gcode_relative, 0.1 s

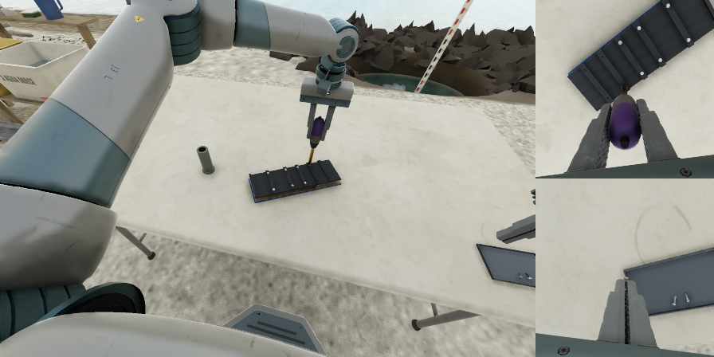R 494 -522 838, -1 17 -98, -38 -91 -16, 2. L 673 -5 929, 2 1 -100, -1 100 1, 33. Base. Head 14 50. Camera 129 16 1339, 62 16 -77, 24 -97 0

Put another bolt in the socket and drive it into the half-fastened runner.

T1 G91 G1 X8.5 Y19.6 Z0.5 A2.0 B-1.4 C4.9 S0.1
T2 G91 G1 X0.0 Y0.0 Z0.0 A0.0 B0.0 C0.0 S0.1
